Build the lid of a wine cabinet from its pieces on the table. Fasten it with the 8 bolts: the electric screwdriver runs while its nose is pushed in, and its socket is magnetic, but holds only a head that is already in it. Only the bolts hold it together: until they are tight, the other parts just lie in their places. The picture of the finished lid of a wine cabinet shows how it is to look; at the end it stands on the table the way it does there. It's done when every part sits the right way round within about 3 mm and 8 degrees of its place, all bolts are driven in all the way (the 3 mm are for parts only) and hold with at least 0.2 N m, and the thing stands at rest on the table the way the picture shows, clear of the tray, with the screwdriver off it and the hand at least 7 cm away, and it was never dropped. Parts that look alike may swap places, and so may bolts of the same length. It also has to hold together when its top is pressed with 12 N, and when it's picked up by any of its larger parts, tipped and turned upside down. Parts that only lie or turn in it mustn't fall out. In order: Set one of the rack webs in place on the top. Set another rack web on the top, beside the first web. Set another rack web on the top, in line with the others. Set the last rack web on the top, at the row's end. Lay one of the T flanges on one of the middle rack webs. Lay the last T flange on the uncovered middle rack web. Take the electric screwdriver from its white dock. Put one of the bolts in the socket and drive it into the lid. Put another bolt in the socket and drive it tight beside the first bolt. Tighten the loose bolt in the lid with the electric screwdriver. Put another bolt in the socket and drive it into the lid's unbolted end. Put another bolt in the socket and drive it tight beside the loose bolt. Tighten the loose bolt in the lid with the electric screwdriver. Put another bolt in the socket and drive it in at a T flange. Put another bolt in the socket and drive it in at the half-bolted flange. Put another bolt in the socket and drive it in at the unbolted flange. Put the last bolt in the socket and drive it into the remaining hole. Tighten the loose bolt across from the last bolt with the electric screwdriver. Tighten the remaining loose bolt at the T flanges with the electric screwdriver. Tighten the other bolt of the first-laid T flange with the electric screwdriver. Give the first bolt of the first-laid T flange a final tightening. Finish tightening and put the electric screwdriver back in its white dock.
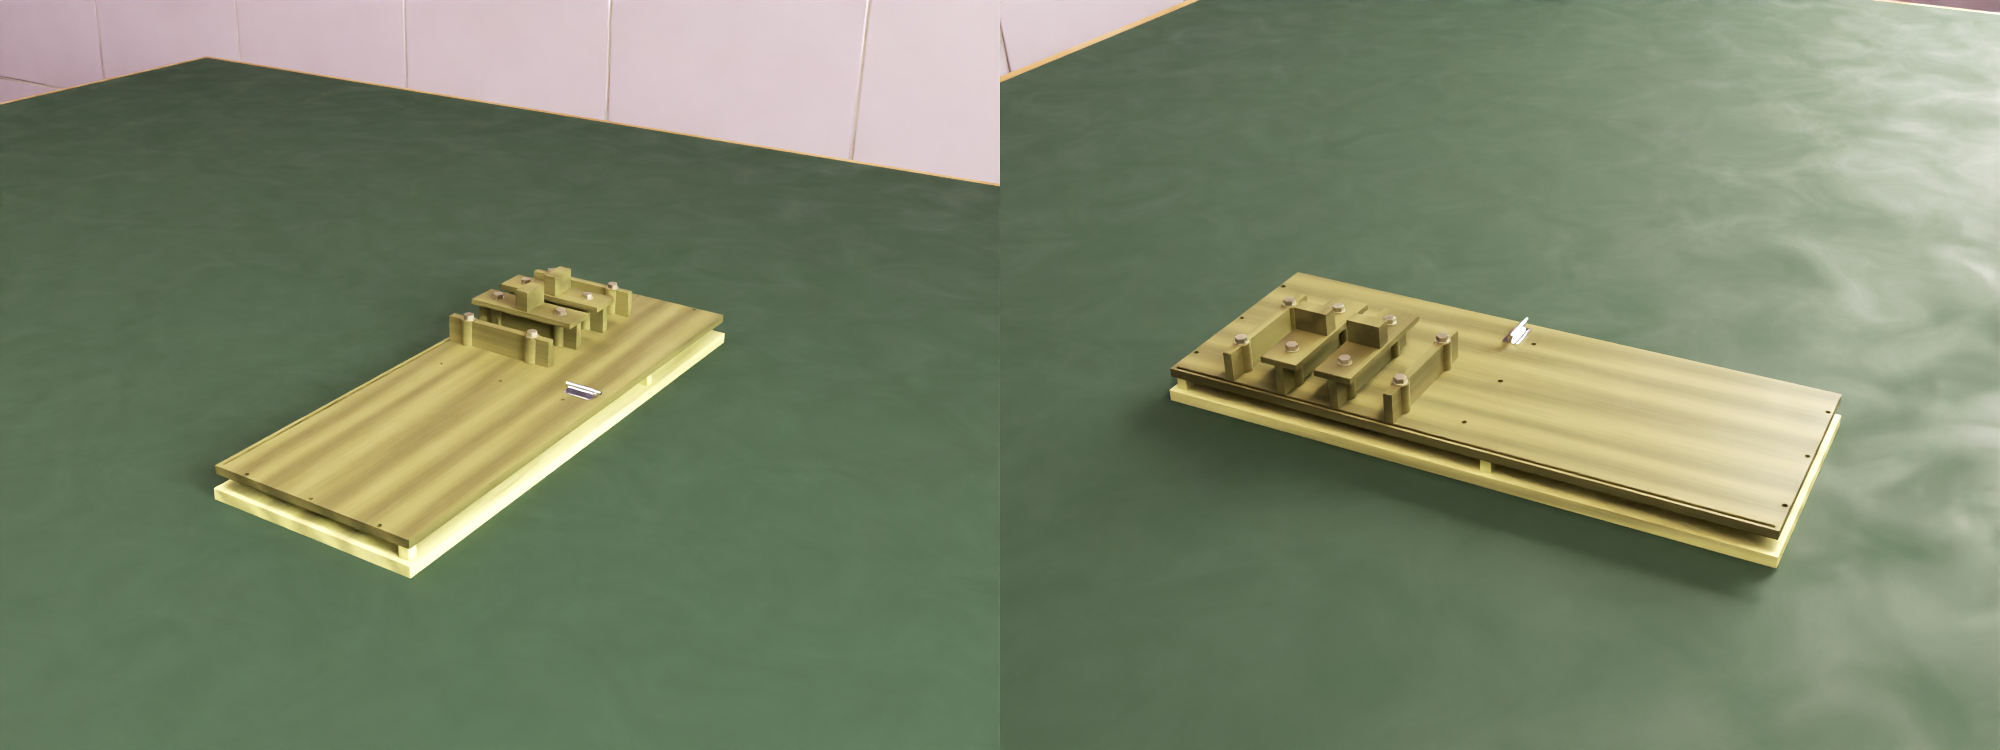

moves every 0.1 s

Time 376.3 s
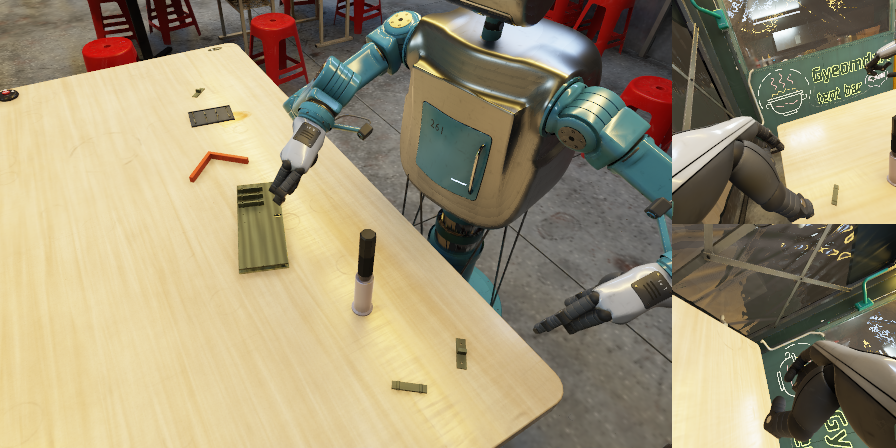C545 R483629391459588479479468408015t517526606i517568608m506544574e486636484 L587633339454586523575523563053t515500625i515407626m506456574e670637382

B500563545
B499560543
R500499501 B500556540
B500551537
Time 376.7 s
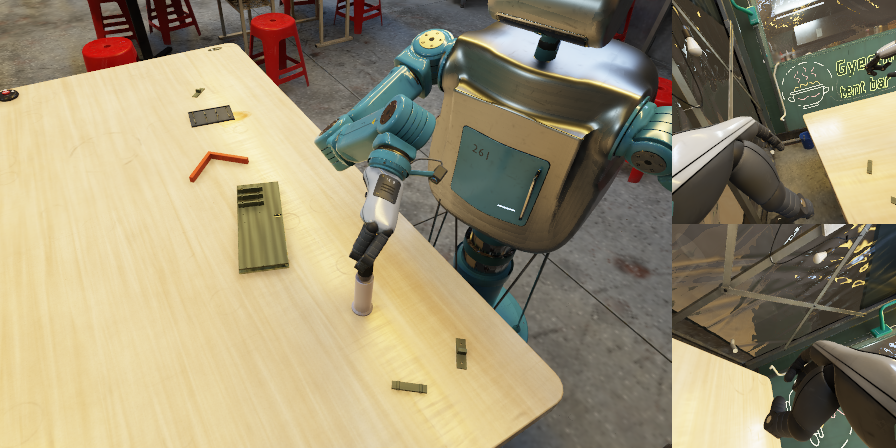C545 R514628358462588473491468406015t517526606i517568608m506544574e505636449 L624633319451585517566523572053t515500625i515407626m506456574e701637373

B500546533
B500540529
B501535525
B501529521
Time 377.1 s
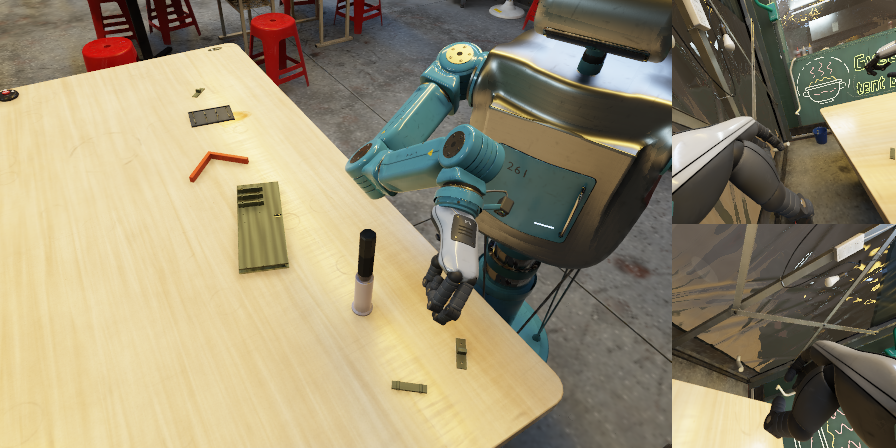C545 R537628338464588470499468405015t517526606i517568608m506544574e521636427 L649633309450586513560523577053t515500625i515407626m506456574e724637369

B501523516
B500516512
B500510507
hold
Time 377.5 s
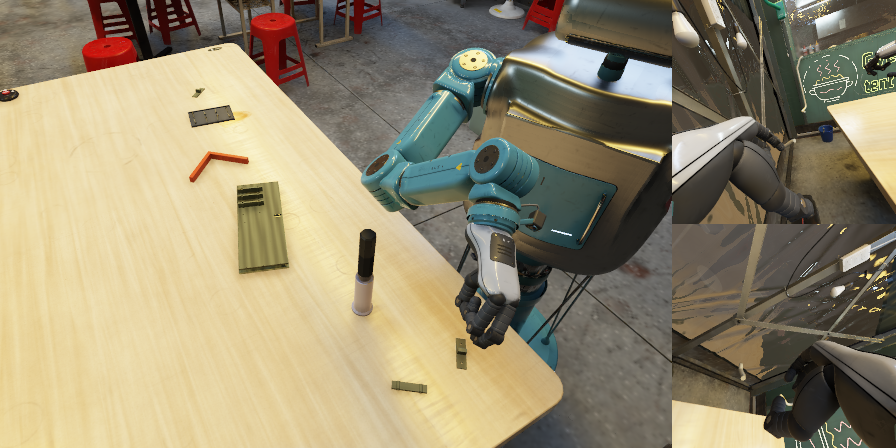C545 R546628331465588469502468405015t517526606i517568608m506544574e529636418 L659633306449586512557523579053t515500625i515407626m506456574e733637368

hold
hold
hold
hold
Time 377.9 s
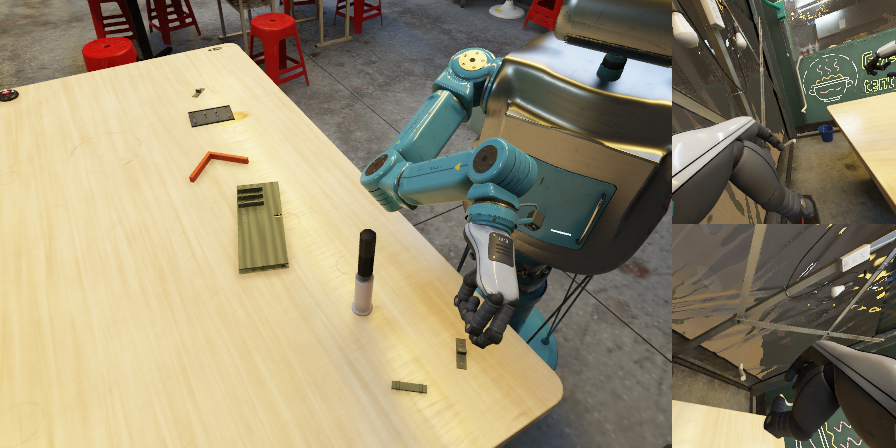C545 R545628332465588469502468405015t517526606i517568608m506544574e529636418 L658633306450586512557523579053t515500625i515407626m506456574e733637368

hold
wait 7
R500501500
R500506501
R500514503501500499500
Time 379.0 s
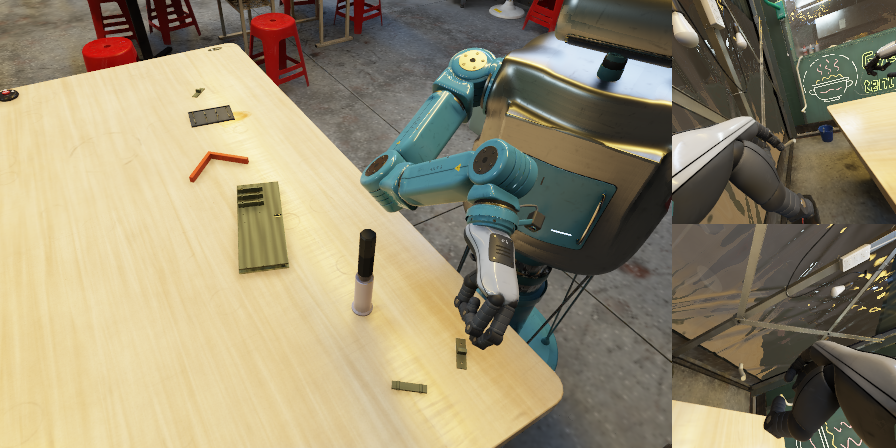C545 R546629332465588469502468405015t517526606i517568608m506544574e529637418 L658633306450586512557523579053t515500625i515407626m506456574e733637368

R499526506503501497500
R498537508504501495500
R496546510504501494500
R495550511505501494500
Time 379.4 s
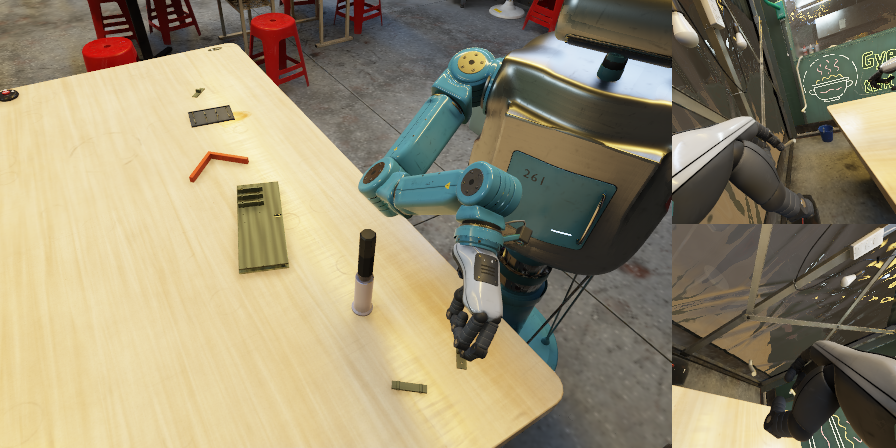C545 R545644335470592474499472404015t517526606i517568608m506544574e528645423 L658633306450586512557523579053t515500625i515407626m506456574e733637368

R495552512506501493500
R496552512506502492500
R496552511507502492500
R497551511507502492500
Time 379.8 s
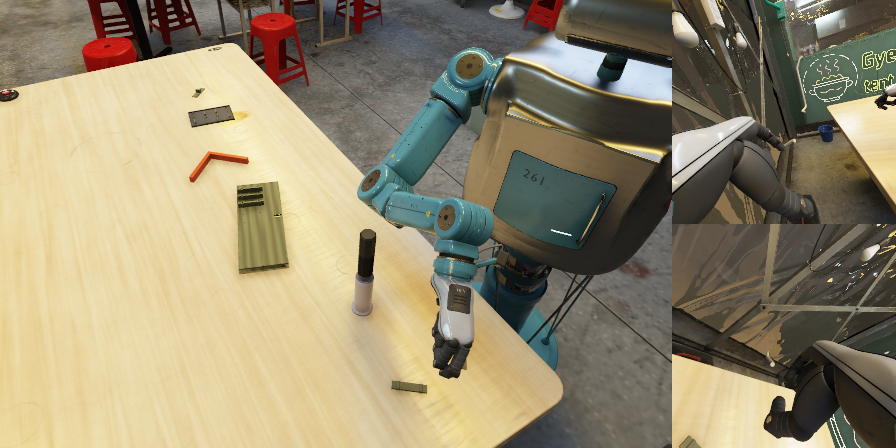C545 R543665340480596483494481402015t517526606i517568608m506544574e529656432 L658633306450586512557523579053t515500625i515407626m506456574e733637368

R496551512507501491500
R495551512507501491500e500515519
R496548510507502492500
R498545508506502492500
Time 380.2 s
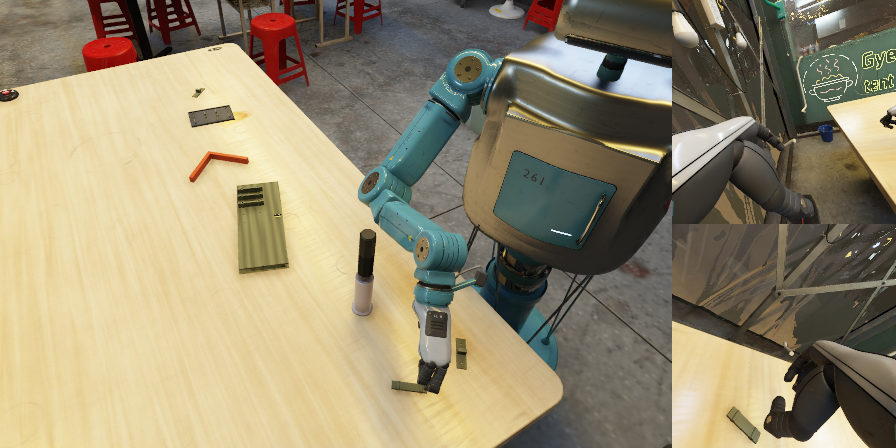C545 R542687345491599493491492401015t517526606i517568608m506544574e530662439 L658633306450586512557523579053t515500625i515407626m506456574e733637368

R499539506505501493500
R499533505504501495500
R499526503503501497500
R500519501502500498500
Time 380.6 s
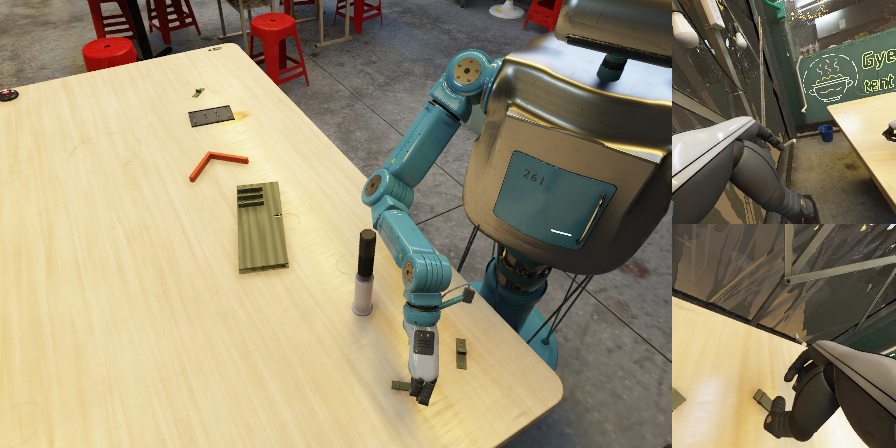C545 R542701347499600500489499401015t517526606i517568608m506544574e532666442 L658633306450586512557523579053t515500625i515407626m506456574e733637368

R500510500
hold
hold
R500500500
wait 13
R497502501500501500500
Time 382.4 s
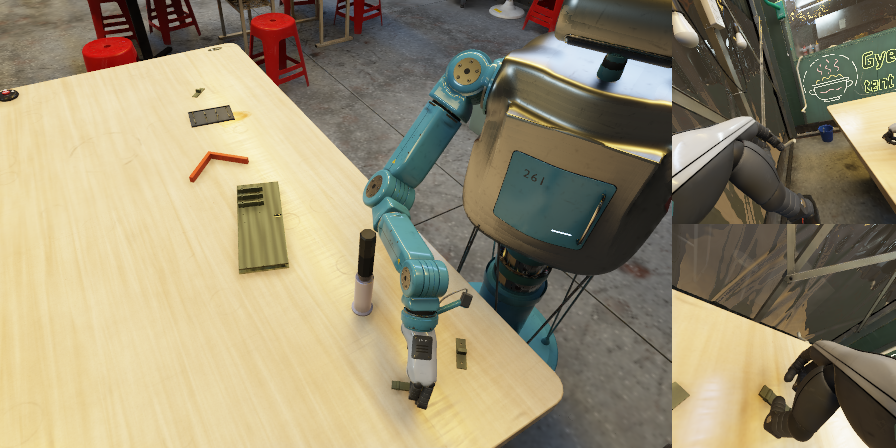C545 R542703348500600500489500401015t517526606i517568608m506544574e532666442 L658633306450586512557523579053t515500625i515407626m506456574e733637368

R492506502
R491511503
R494513503499501499500
R498513503
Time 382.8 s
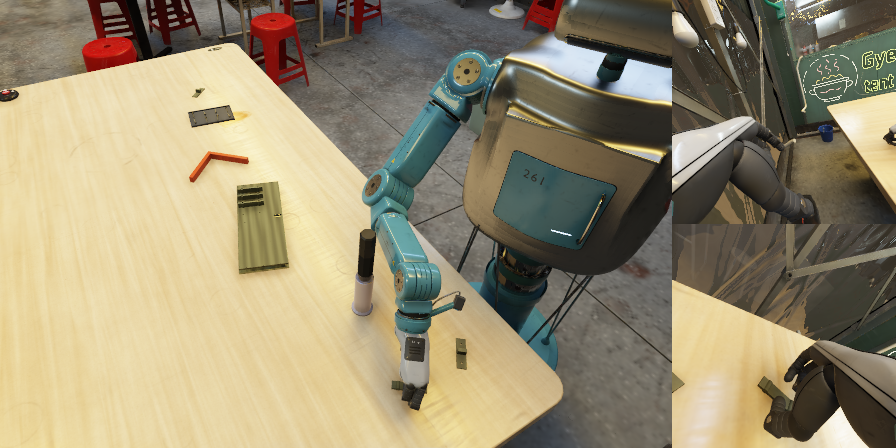C545 R539707348500600500488500401015t517526606i517568608m506544574e532667444 L658633306450586512557523579053t515500625i515407626m506456574e733637368

R499510501
R500506500
hold
R500501500
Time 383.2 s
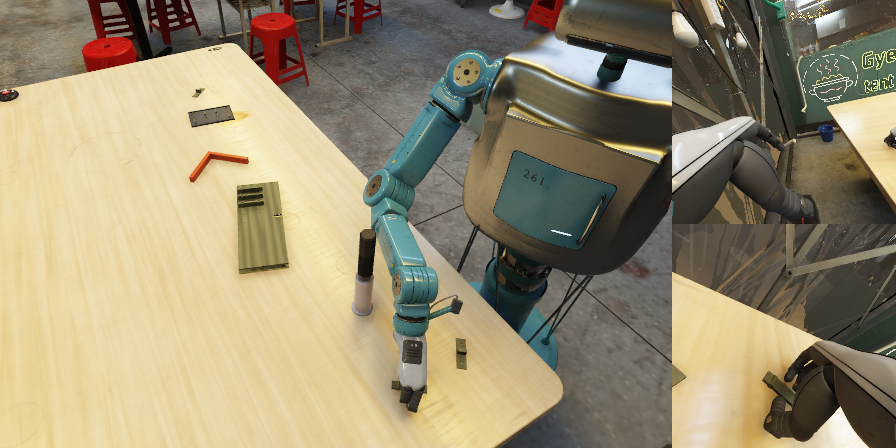C545 R539710349501600499487500401015t517526606i517567608m506544574e533668445 L658633306450586512557523579053t515500625i515407626m506456574e733637368

hold
hold
hold
hold
hold
Ri500499500
hold
hold
hold
hold
hold
hold
Ri500501500
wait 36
Lt500501500i500499500
Lt500504500i500496500
Lt500508499i500492499
Lt500510498i500490498
Lt500509498i500492498
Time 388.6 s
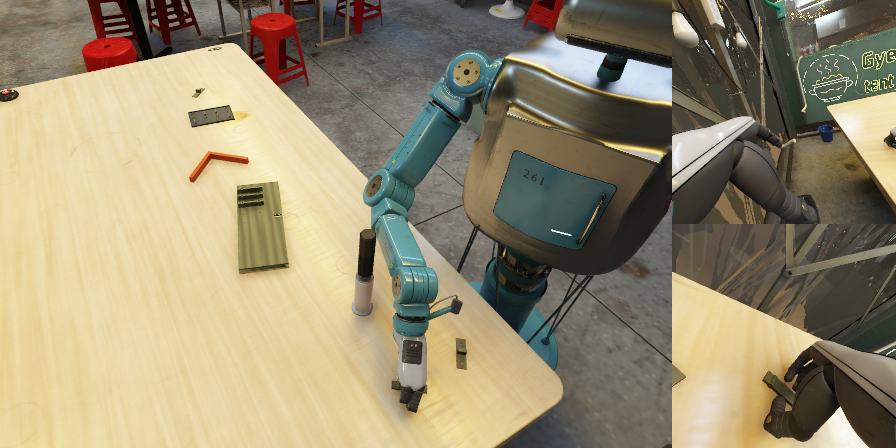C545 R539710349501600499487500401015t517526606i517568607m506544574e533668445 L658633306450586512557523579067t515508624i515397624m506456574e733637368

hold
hold
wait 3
R500497500
R500490500
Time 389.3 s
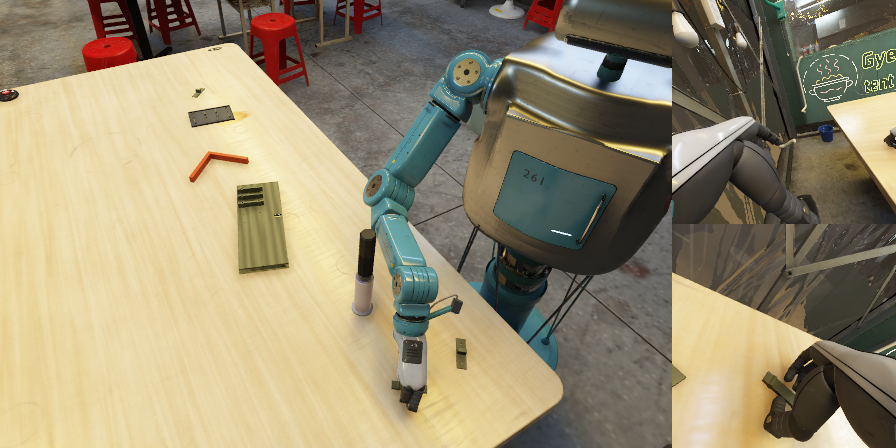C545 R539709349501600500487500401015t517526606i517568607m506544574e533668445 L658633306450586512557523579072t515513623i515394624m506456574e733637368

R501479500
R502465499498501500500
R501454499497502500500
R500448501496503500500
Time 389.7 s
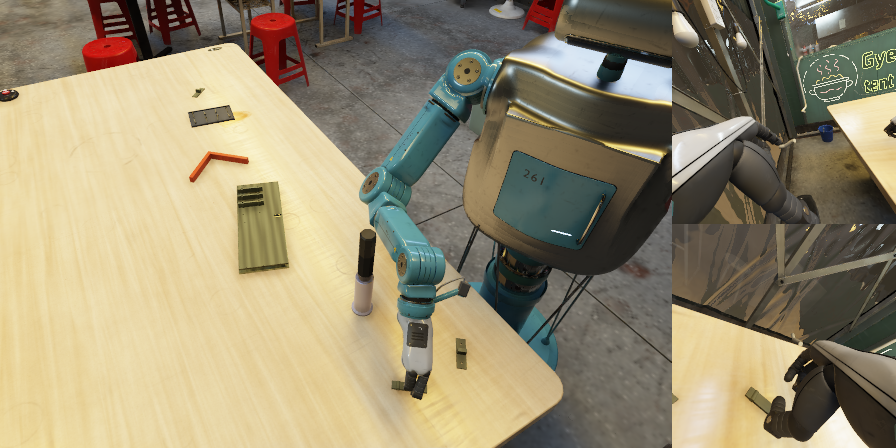C545 R539694348501600496485496401015t517526606i517568607m506544574e530666444 L658633306450586512557523579072t515513623i515394624m506456574e733637368

R499447502495503500500
R499447501495502500500e488485494
R499447501495502500500
R499447501495502499500
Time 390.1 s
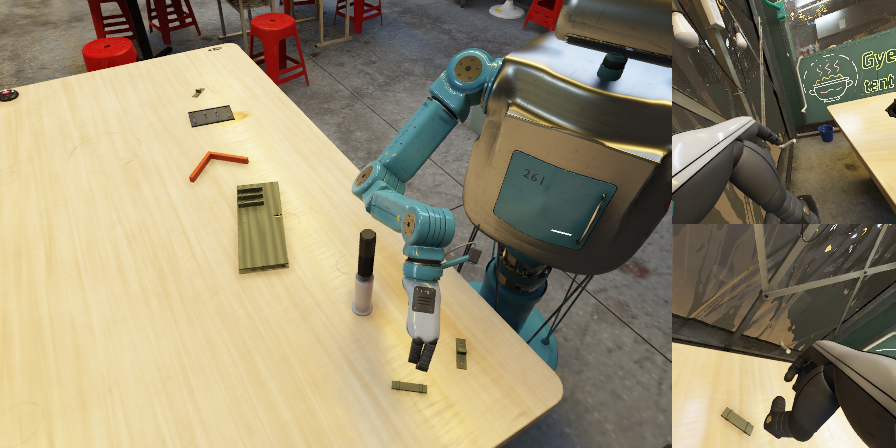C545 R539672349500599488482489402015t517526606i517568607m506544574e526660441 L658633306450586512557523579072t515513623i515394624m506456574e733637368

R500447501496502499500
R501446500496502499500
R501447499496503500500
R500451499496502500500
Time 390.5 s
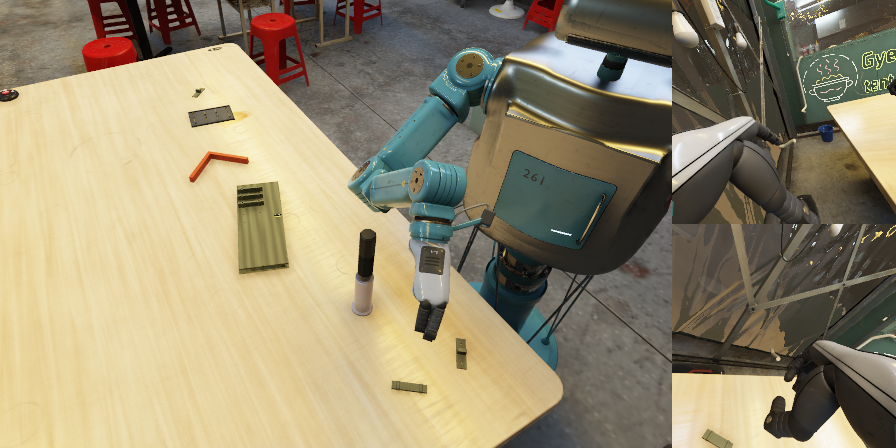C545 R539649349501598482478483404015t517526606i517568607m506544574e523652435 L658633306450586512557523579072t515513623i515394624m506456574e733637368

R500456500497501500500
R500462501498501500500
R500468500498501500500
R500475500498501500500
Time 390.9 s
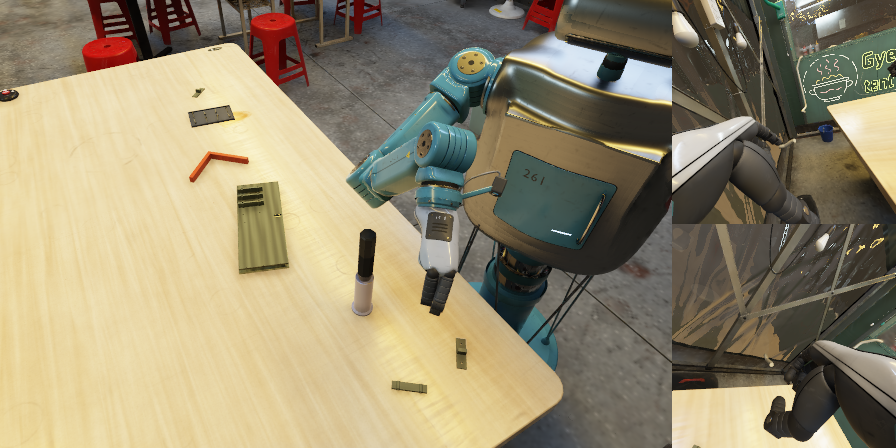C545 R539634349500598479477479405015t517526606i517568607m506544574e522644429 L658633306450586512557523579072t515513623i515394624m506456574e733637368

R500483500
R500491500
hold
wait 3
B500499499
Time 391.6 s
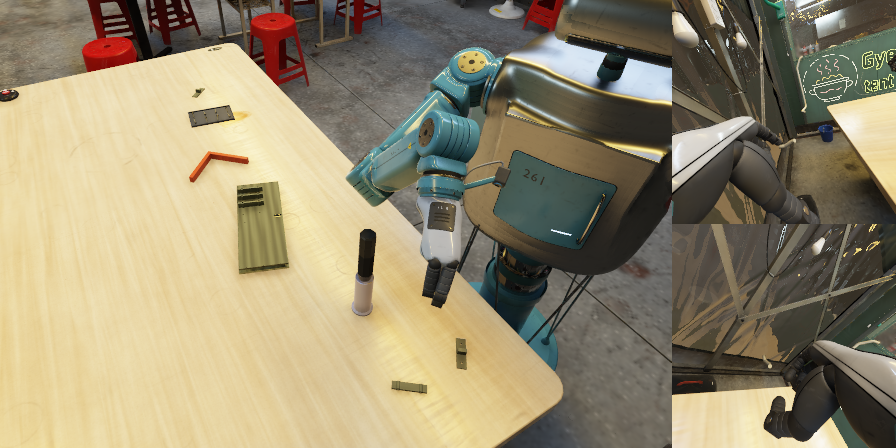C545 R539631349500598478477479405015t517526606i517568607m506544574e522641427 L658633306450586512557523579072t515513623i515394624m506456574e733637368

B502496491
R500500500 B505489477
B508480462
B510472448
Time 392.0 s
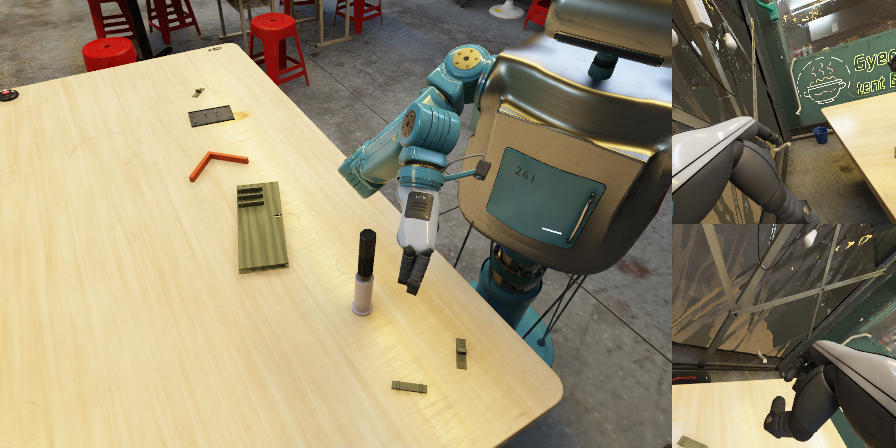C545 R528631356499598478471479407015t517526606i517568607m506544574e516641436 L644634305450585515562523575072t515513623i515394624m506456574e722637363

B512467438
B513465433
B513464432
B512466434
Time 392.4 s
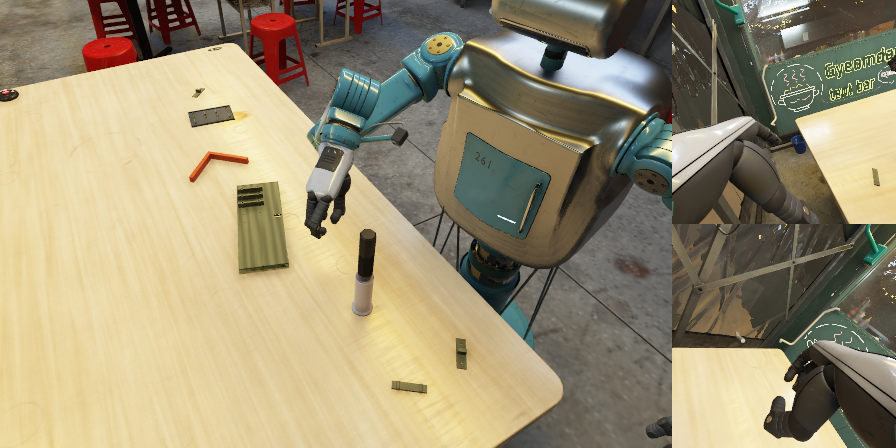C545 R495631384495598479453479414015t517526606i517568607m506544574e499641464 L599634311455586525576523561072t515513623i515394624m506456574e687636352

B510470441
B509475452
B507482466
B504491482
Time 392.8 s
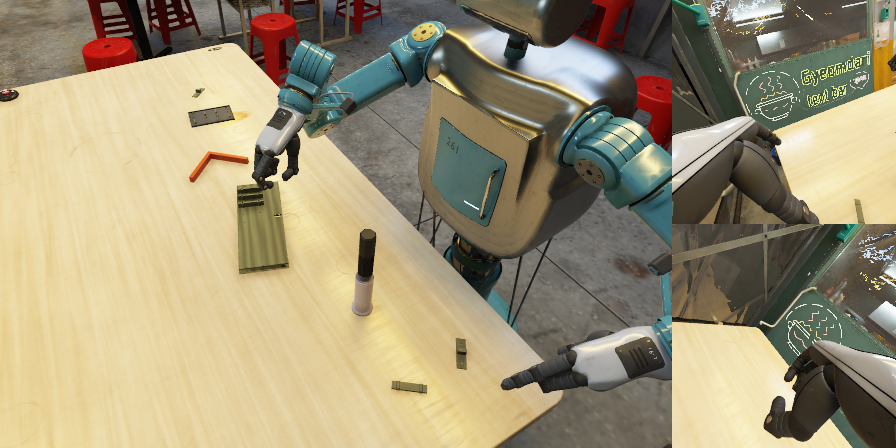C545 R474631410492598480440479423015t517526606i517568607m506544574e490641488 L566633322459586531584523549072t515513623i515394624m506456574e660636349

hold
hold
hold
hold
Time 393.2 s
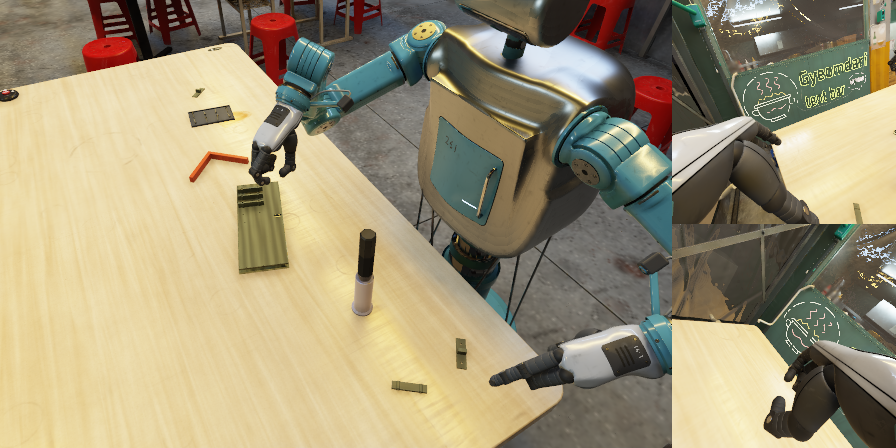C545 R474631410491598480440479423015t517526606i517568607m506544574e490641489 L565634323459586531584523548072t515513623i515394624m506456574e658637349

hold
hold
hold
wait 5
Lt500495502i500505502
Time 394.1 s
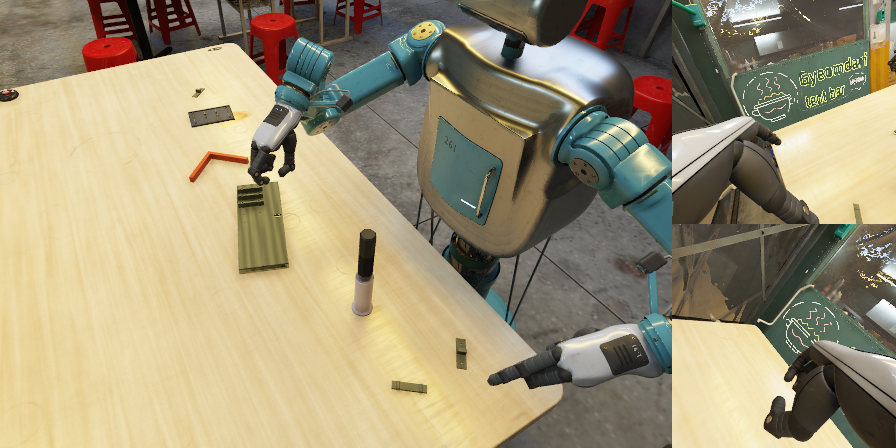C545 R474631411491598480440479423015t517526606i517568607m506544574e490641490 L565633323459586531585523548072t515513623i515394624m506456574e658637349

L498504502499502500500t500487502i500513502
L496510504498505500500t500484501i500516499
L492517507497510501500t500488498i500512496
L489523509496515501500t500491493i500509489
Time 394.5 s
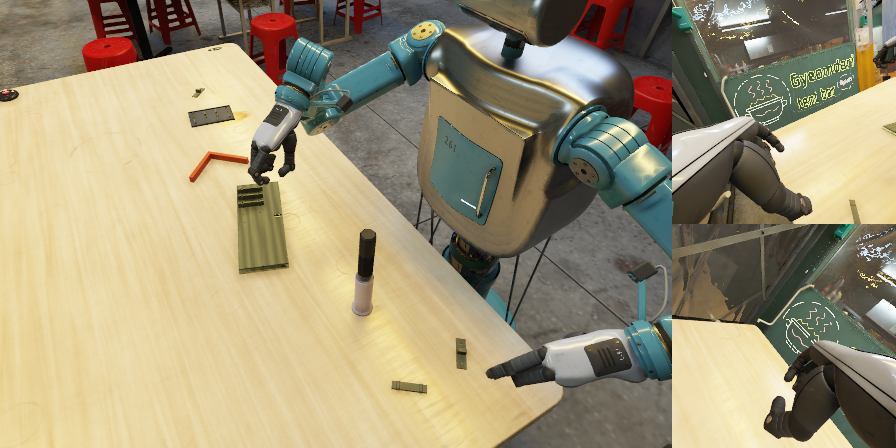C545 R474631411491598480440479423015t517526606i517568607m506544574e490641490 L562639325462586532589525539046t515496623i515413622m506456574e658637349

L488525510495517501500t501490486i501511484
L488525511494518501500t501490485i501511487
L488524511494519501500t501491488i501510493
L488523511494519501500t501488494i501510498
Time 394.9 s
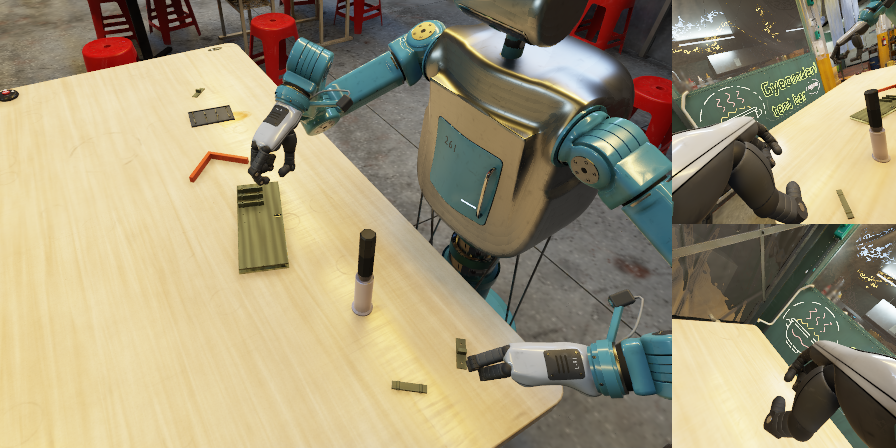C545 R474631411491598480440479423015t517526606i517568607m506544574e490641490 L558649330470589535595528511027t516483607i516427608m506456574e655637347

L488522511494518501500t501490498i501505500
L489522511494518501500t500496500i500504500
L489521510495518501500i500502500e487488489
L490520509495518501500t500501500
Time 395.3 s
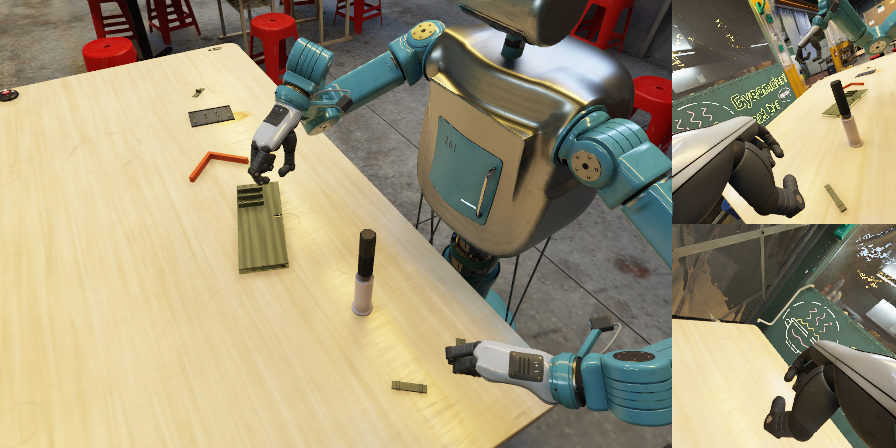C545 R474631411491598480440479423015t517526606i517568607m506544574e490641490 L553658334478591534594529484017t517477607i517432607m506456574e650633342

L490520509494518501500t500497500
L490521509494518501500t500499499i500503499
L490520509494518501500t500495498i501506498m500500497
L490519509494518501500t501492497i502508497
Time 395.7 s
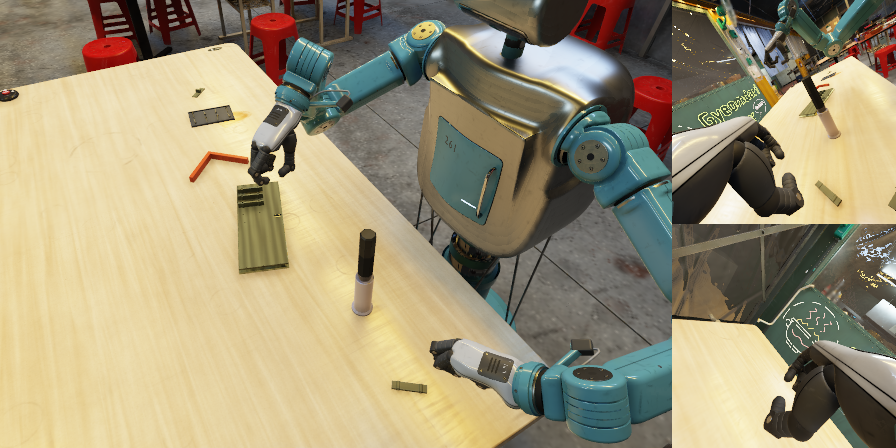C545 R474631411491598480440479423015t517526606i517568607m506544574e490641490 L549667338485594531586528457012t517473605i518437606m507456572e641636340

L490519510494519501500t500499501i499497501m500500501
L490519510494519501500m500500502
L490519510495518501500i499494502
L491518509495518501500m500500501
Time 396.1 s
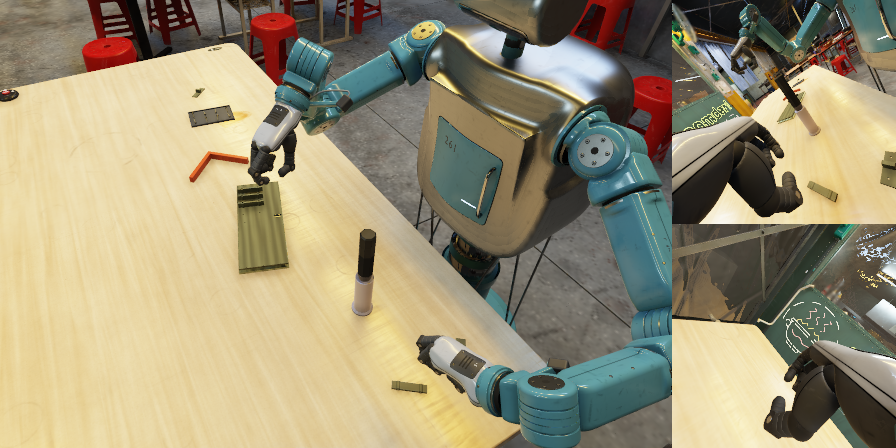C545 R474631411491598480440479423015t517526606i517568607m506544574e490641490 L545675342492596527571525434013t517473607i517433608m507456574e629644340

L492518509494518501500
L492518509493518501500
L492518508494518501500
L492518507494518500500
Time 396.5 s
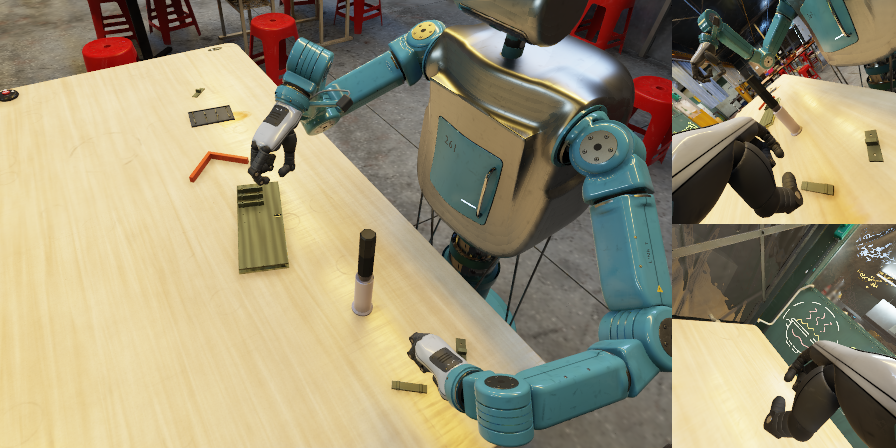C545 R474631411491598480440479423015t517526606i517568607m506544574e490641490 L542682345496598520550519416014t517473607i517432608m507456574e618648340

L492518507494518500500
L493518507494518501500
L493518507494519501500
L494518507494519501500
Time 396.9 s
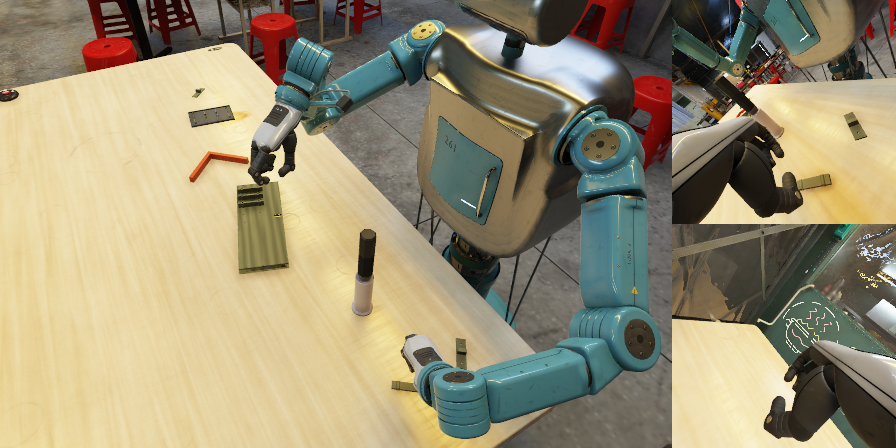C545 R474631411491598480440479423015t517526606i517568607m506544574e490641490 L539690347500599512526512404014t517473607i517432608m507456574e608650342

L494518507494518501500
L494518506494518501500
L495518505494518501500
L496519504494518501500
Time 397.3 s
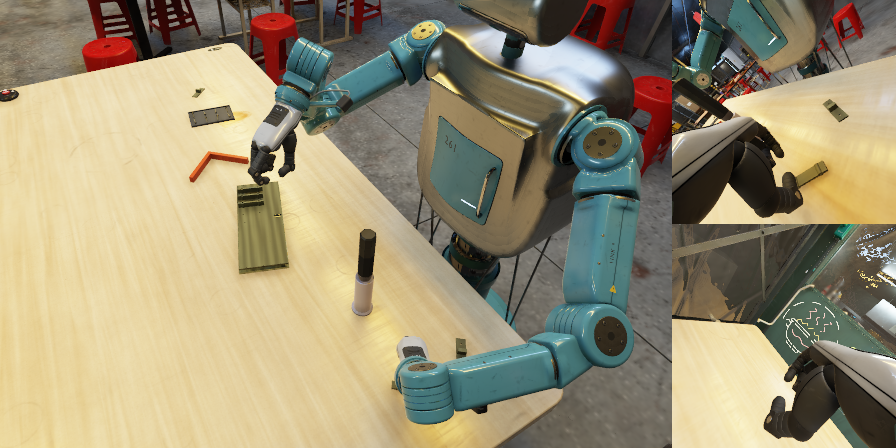C545 R474631411491598480440479423015t517526606i517568607m506544574e490641490 L537698349500600504500504400014t517473607i517432608m507456574e600651344

L498519503495515501500
L499517502497510500500
L500511501498505500500
L500505501
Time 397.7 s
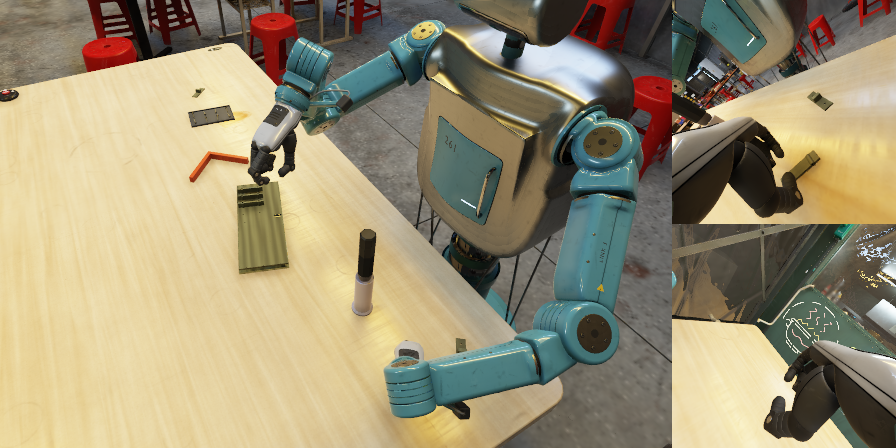C545 R474631411491598480440479423015t517526606i517568607m506544574e490641490 L537703350500600500487500401014t517473607i517432608m507456574e596652346

hold
hold
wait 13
L500501500
L502505499
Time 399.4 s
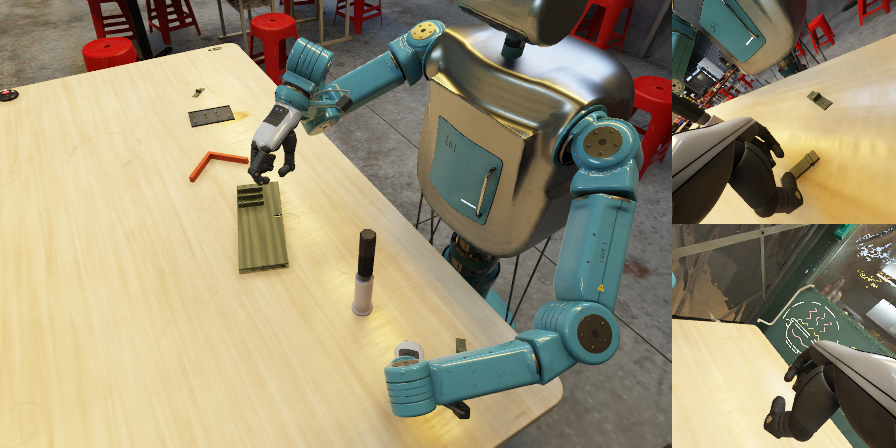C545 R474631411491598480440479423015t517526606i517568607m506544574e490641490 L537704350500600500487500401014t517473607i517432608m507456574e596652346

L504509499
L504512499
L502512500
L500510500
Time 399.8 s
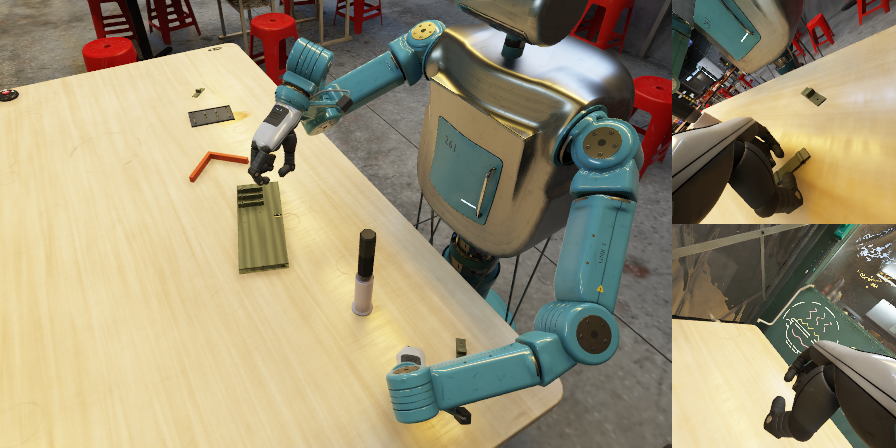C545 R474631411491598480440479423015t517526606i517568607m506544574e490641490 L538709350500600500487500401014t517473607i517432608m507456574e597653347

L500507500
L500504500
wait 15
Lt501499500i500501500
Lt501495500i500505500
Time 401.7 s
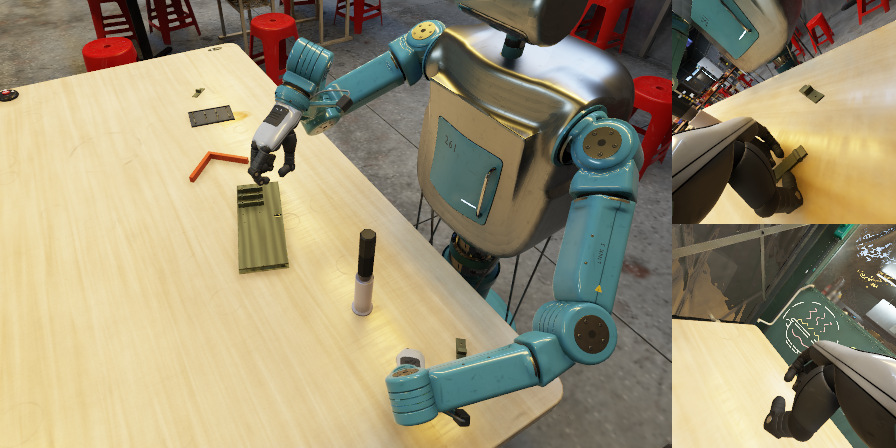C545 R474631411491598480440479423015t517526606i517568607m506544574e490641490 L538710350500600500487500401014t517473607i517432608m507456574e596654348

hold
Li500505500
Li501505500
Lt500499500i501505500
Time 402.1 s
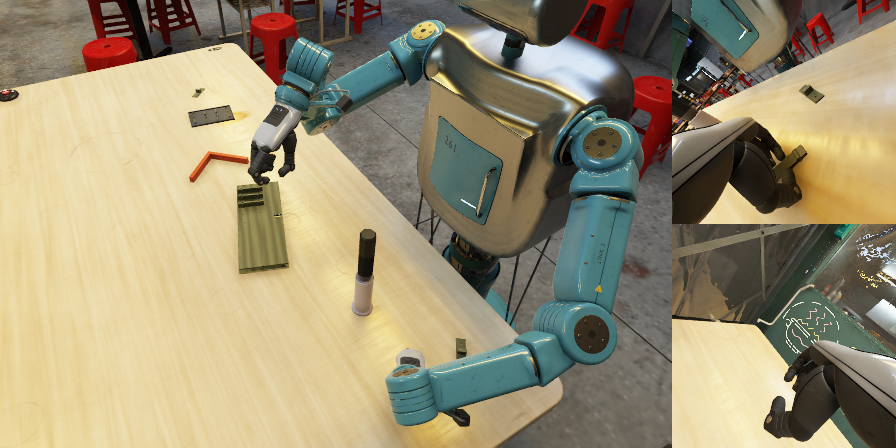C545 R474631411491598480440479423015t517526606i517568607m506544574e490641490 L538710350500600500487500401006t518468607i518438608m507456574e596654348

Lt500498500i501505500
Lt500501499i500501499
Lt500499498i500502498m500500499
Lt500496497i500503497m500500497
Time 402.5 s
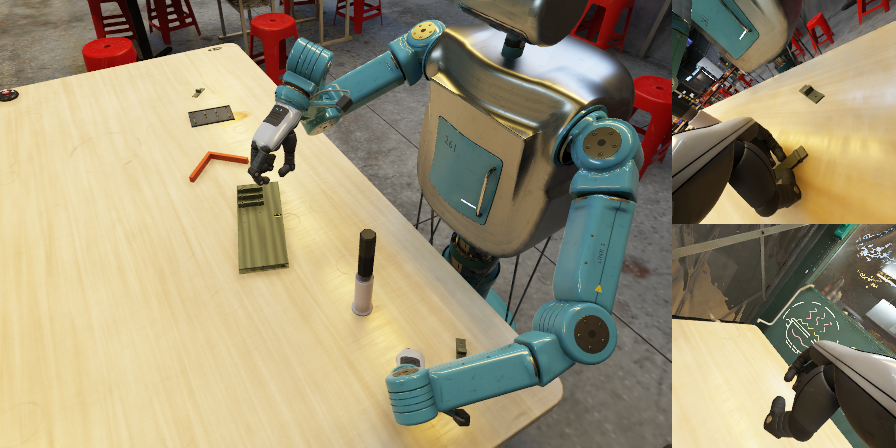C545 R474631411491598480440479423015t517526606i517568607m506544574e490641490 L538710350500600500487500401005t518469606i518441607m507456574e596654348

hold
Lt501496499i501504499m500500497
Lm500500497
Li501505499m500500497
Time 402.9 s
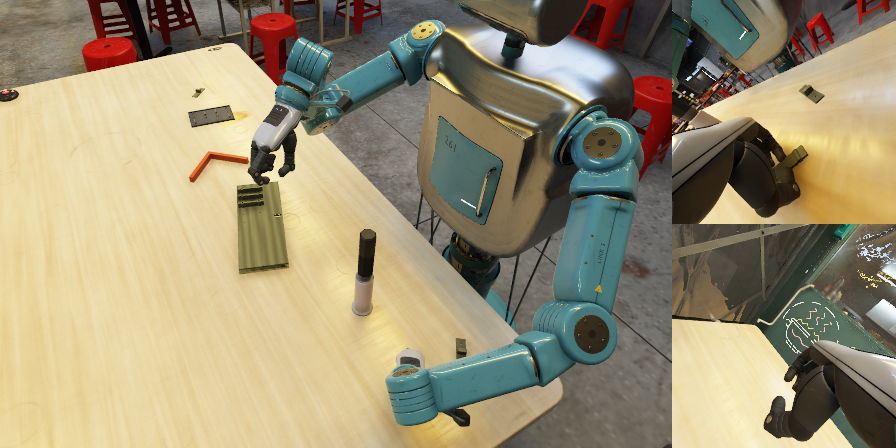C545 R474631411491598480440479423015t517526606i517568607m506544574e490641490 L538710350500600500487500401003t518467606i519441607m507456570e596654348

L500500500m500500497
Lm500500497
Lm500500497e499505503
Lm500500497
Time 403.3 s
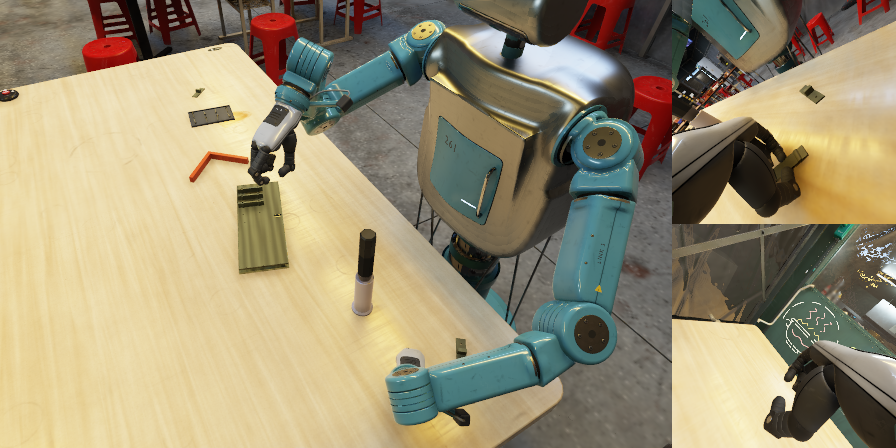C545 R474631411491598480440479423015t517526606i517568607m506544574e490641490 L538710349500600500487500401003t518467606i519442607m507456566e596654348

Lm500500497
Lm500499498
Lm500499498
hold
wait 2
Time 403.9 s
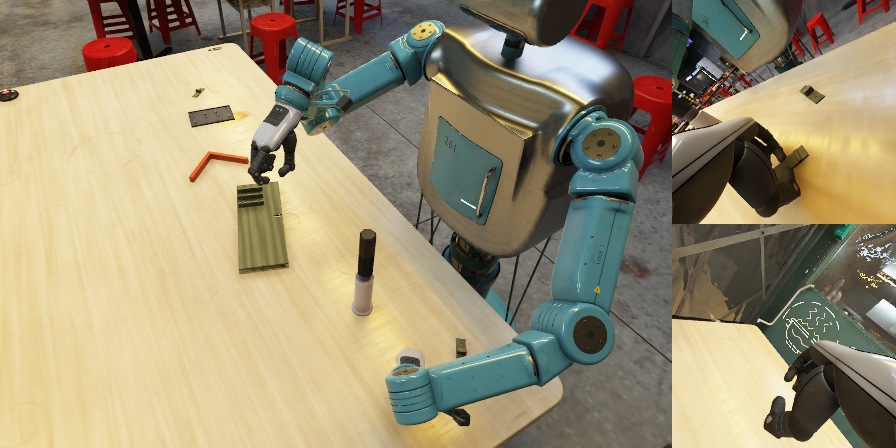C545 R474631411491598480440479423015t517526606i517568607m506544574e490641490 L538710349500600500487500401003t518467606i519442607m507455562e596655348

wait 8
L500501500
R502502497 L500495500
R506505493500499500500 L500485500500499500500
R513511486500498501500 L501471501500498500500e507488490
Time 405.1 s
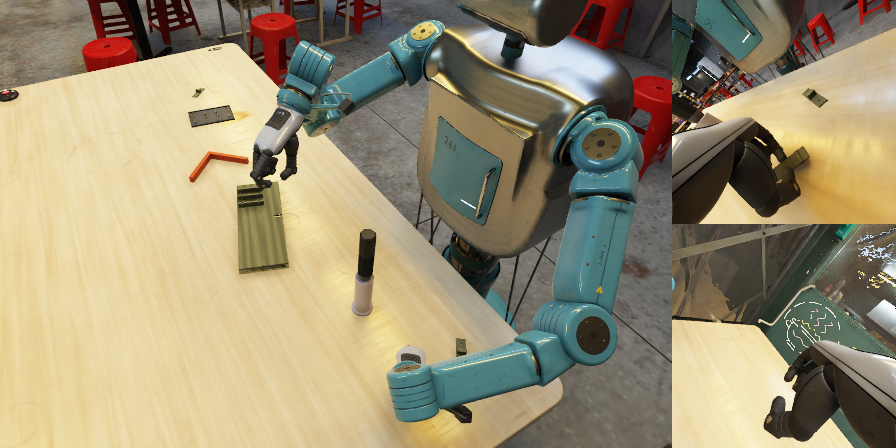C545 R475632409491598480440479423015t517526606i517568607m506544574e491642489 L538705350500600500488500401003t518467607i519443607m507455562e597654348

R520516479499497501500e506507493 L503460502500497500500t500496498e511481484
R526520472499496501500e502501495 L508453504501496500500e517477481
R529523467498495501500e501497494 L513451506501495500500
R530525465498494502500 L517452506501495500500t500496497e523478484
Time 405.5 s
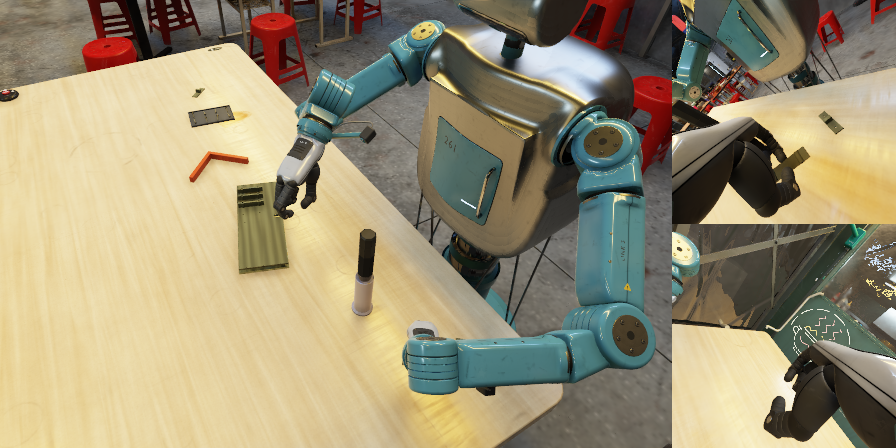C545 R486641397491597478446476419015t517526606i517568607m506544574e492643486 L542686351500600499494499400003t518467607i519443607m507455562e604646341

R530526465498493502500 L518456507501495499500
R530527465498492502500 L515463506501495499500i500503499e518481489
R530526465498492502500 L512469504501496500500
R530525465498493502500 L509476503
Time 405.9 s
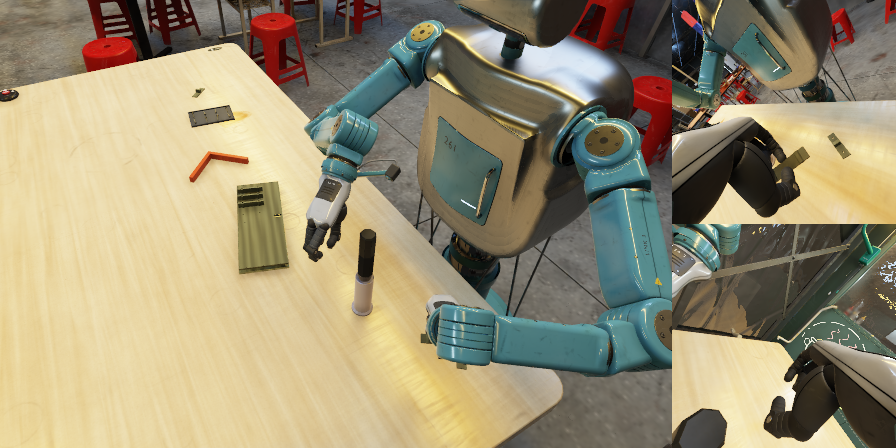C545 R499652382491596475455473415015t517526606i517568607m506544574e498647478 L548671354500600500500500400003t518467607i519443607m507455562e612638336

R530525465498493502500 L506482502501499500500
R530524466497492502500e516505483 L503490501
R530523466497492502500e510496484
R529524466497493502500e504487483
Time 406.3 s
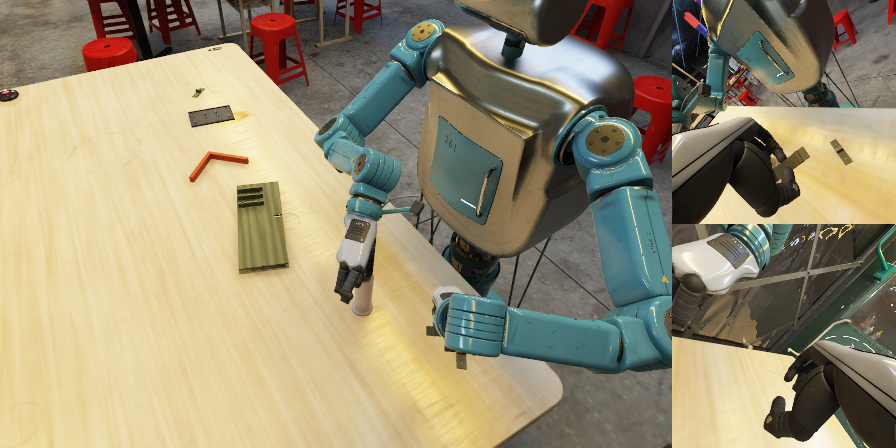C545 R511662367490595471466469411015t517526606i517568607m506544574e504649471 L549667354500600500501500400003t518467607i519443607m507455562e613636335

R527526467498494501500e502482482
R524524470498494501500e504482481
R522520472498495501500e507483480
R519516476499496501500e509485481
